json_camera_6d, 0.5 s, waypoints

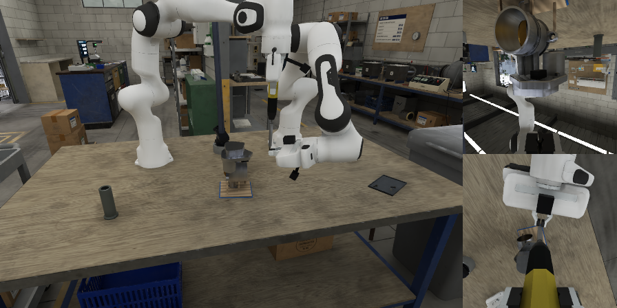R 137 -211 847, 1 92 40, -22 39 -89, 30. L 148 -8 931, -91 3 42, -38 35 -85, 4. Camera 1325, -1 -92 -40
{"right": {"position": [0.137, -0.211, 0.847], "rotation": [0.976, 0.080, -0.203, -0.218, 0.393, -0.893], "gripper": 0.030}, "left": {"position": [0.148, -0.008, 0.931], "rotation": [0.177, 0.934, 0.309, -0.384, 0.355, -0.852], "gripper": 0.004}}

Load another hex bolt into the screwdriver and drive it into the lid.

{"right": {"position": [0.136, -0.203, 0.851], "rotation": [0.976, 0.079, -0.204, -0.218, 0.393, -0.893], "gripper": 0.000}, "left": {"position": [0.147, -0.008, 0.932], "rotation": [0.093, 0.934, 0.344, -0.382, 0.352, -0.854], "gripper": 0.006}}
